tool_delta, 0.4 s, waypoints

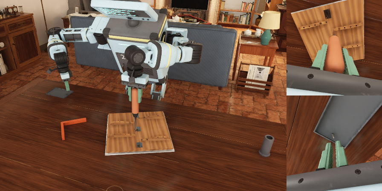R -483 737 1383, 5 100 2, -39 0 92, 9. L -33 557 946, 0 100 0, -94 -1 34, 32. Base. Camera 784, 0 50 87, 100 -1 0

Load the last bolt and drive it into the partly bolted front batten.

R500500502500500500501 L500498507500500500469 B500500500
